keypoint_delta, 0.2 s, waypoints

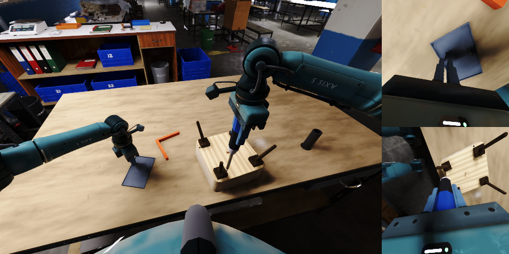R 130 316 303, 0 100 0, -14 0 99, 31. L -252 572 396, 1 100 0, 66 0 -75, 8. Base. Head 2 43. Camera 611, 0 68 73, 100 0 0

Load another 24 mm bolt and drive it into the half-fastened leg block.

R500502500496500531504500469 L500500500503500496497500503 B500500500 E501500
